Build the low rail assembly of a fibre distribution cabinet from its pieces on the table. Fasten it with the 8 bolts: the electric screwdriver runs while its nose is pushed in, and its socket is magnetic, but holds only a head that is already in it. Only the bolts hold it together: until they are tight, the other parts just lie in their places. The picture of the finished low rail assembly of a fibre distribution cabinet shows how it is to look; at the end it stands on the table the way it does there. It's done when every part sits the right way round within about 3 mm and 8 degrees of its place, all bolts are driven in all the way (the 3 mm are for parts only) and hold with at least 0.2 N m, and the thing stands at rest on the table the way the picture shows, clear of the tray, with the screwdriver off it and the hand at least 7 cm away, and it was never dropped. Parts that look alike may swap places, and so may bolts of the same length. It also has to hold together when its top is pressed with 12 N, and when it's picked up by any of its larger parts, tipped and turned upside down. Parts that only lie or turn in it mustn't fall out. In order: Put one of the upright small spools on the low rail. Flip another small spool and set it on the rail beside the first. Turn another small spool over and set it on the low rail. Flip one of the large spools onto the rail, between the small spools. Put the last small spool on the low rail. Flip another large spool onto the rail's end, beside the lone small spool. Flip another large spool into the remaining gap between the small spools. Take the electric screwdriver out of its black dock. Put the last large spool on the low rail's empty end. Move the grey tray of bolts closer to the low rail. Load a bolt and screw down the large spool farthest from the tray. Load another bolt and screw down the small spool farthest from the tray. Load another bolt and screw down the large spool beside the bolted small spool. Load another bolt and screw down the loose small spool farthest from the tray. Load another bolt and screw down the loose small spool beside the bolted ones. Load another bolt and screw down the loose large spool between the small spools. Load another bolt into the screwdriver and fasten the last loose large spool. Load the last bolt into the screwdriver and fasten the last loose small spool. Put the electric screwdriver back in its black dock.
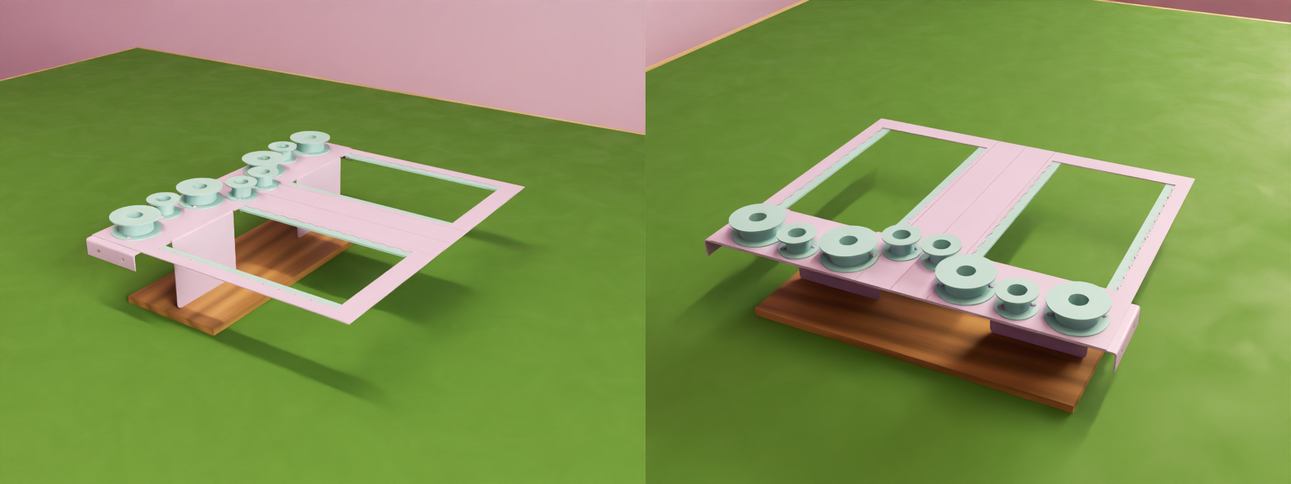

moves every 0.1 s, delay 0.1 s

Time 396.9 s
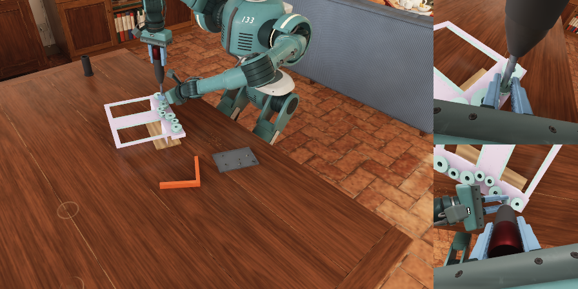C540 R446640536500600500410500544038e430574608 L446676537433549555564500577017e531609465

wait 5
R499500500
R499499500
R500499500
hold
R501500499
hold
R500501499
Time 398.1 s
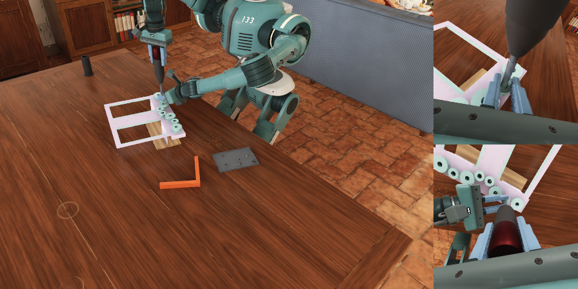C540 R446640536500600500410500544038e430574608 L446676538433549555564500577017e531609465

R499502500
hold
R499502500
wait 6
R500501500
R500500500
R500499501
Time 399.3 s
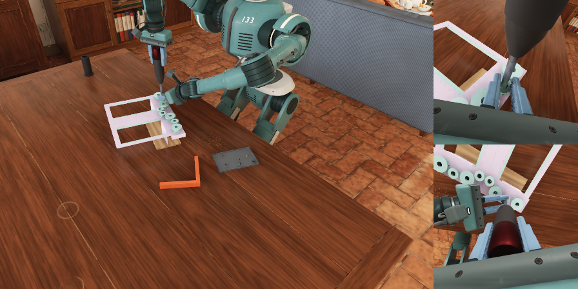C540 R446640536500600500410500544038e430574608 L446676538433549555564500577017e531609465

hold
hold
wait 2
R500500501
hold
hold
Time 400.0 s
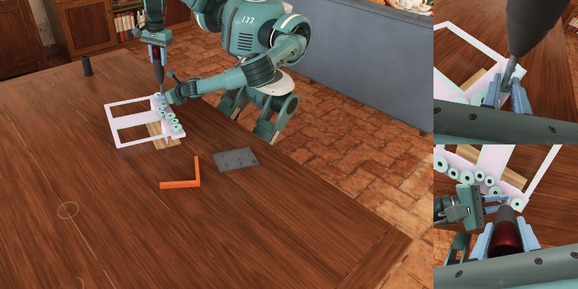C540 R446640536500600500410500544038e430574609 L446676537433549555564500577017e531609465

R499501500
R499502500
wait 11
R500500500
R500497500
R500493500
